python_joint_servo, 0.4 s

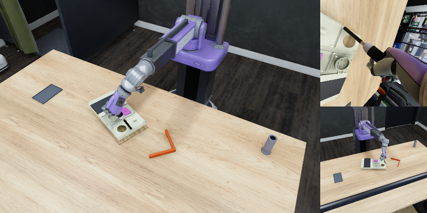R joints -4 97 195 -29 -65 -41, 814 -62 162, 5 -79 -61, 83 38 -42, 0, tips 36 66 102, 19 31 74, 5 29 74, -8 26 69, -19 28 65. Torso joints 520. Base. Camera 1409 559 1021, -61 -35 -71, -50 87 1
arm.servo_j([-0.069, 1.692, 0.195, -0.509, -1.134, -0.721])
arm.gripper.move(0.000)
arm.move_thumb(0.036, 0.066, 0.102)
arm.move_index(0.019, 0.031, 0.074)
arm.move_middle(0.005, 0.029, 0.074)
arm.move_ring(-0.008, 0.026, 0.069)
arm.move_little(-0.019, 0.028, 0.065)
torso.move(0.520)
base.move(0.000, 0.000, 0.000)

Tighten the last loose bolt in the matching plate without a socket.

arm.servo_j([-0.069, 1.701, 0.196, -0.509, -1.147, -0.718])
arm.move_thumb(0.034, 0.068, 0.100)
arm.move_index(0.019, 0.031, 0.054)
arm.move_ring(-0.008, 0.026, 0.068)
arm.move_little(-0.017, 0.029, 0.064)
